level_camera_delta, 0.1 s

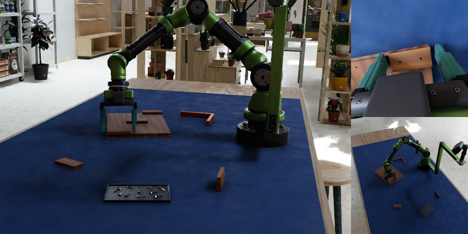R -176 402 1510, 3 97 -26, -99 0 -13, 90. Camera 434, 1 23 97, 100 -2 0

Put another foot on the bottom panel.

R500499500500500500460
